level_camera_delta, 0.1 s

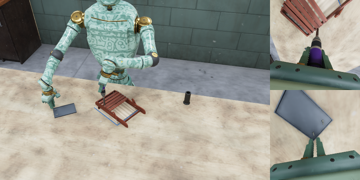R -566 1176 1224, 0 100 0, -28 0 -96, 10. L -217 994 1189, -34 94 5, -14 0 -99, 32. Base. Camera 1214, 0 65 76, 100 0 0

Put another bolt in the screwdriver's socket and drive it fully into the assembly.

R500500500 L499500500500500500469
